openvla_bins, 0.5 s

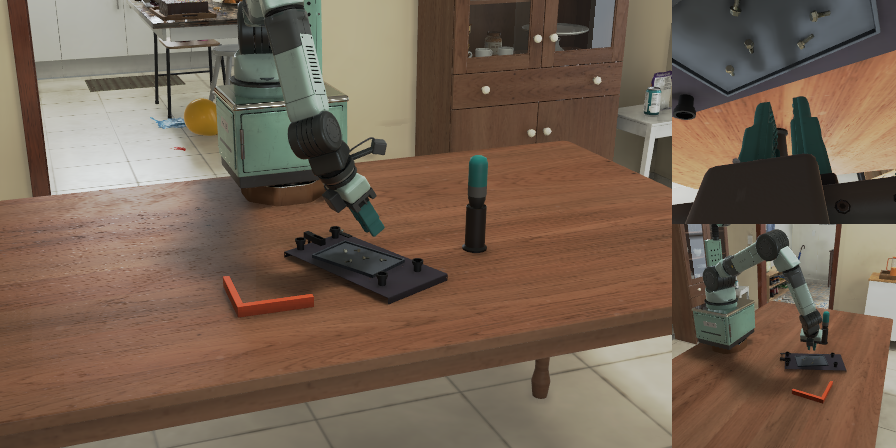R 68 3 1732, 47 70 53, -48 -30 82, 15. Camera 685, -1 -94 -35

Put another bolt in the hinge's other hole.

138 150 108 159 166 76 41
